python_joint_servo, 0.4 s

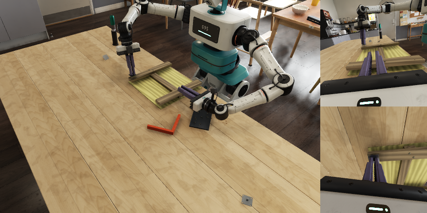R joints 103 41 -104 84 -69 71 -37, 547 -169 73, 7 30 -95, -97 24 1, 6. L joints 55 67 -80 94 -5 59 -113, 437 149 90, 7 -100 -3, -100 -7 0, 13. Torso joints 221. Base. Camera 1138 889 839, -46 -61 -65, -80 60 -1
right.servo_j([1.805, 0.713, -1.822, 1.466, -1.199, 1.244, -0.642])
right.gripper.move(0.006)
left.servo_j([0.966, 1.177, -1.394, 1.639, -0.080, 1.038, -1.973])
left.gripper.move(0.013)
torso.move(0.221)
base.move(0.000, 0.000, 0.000)

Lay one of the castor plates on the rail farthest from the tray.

right.servo_j([1.777, 0.700, -1.827, 1.459, -1.214, 1.215, -0.640])
right.gripper.move(0.000)
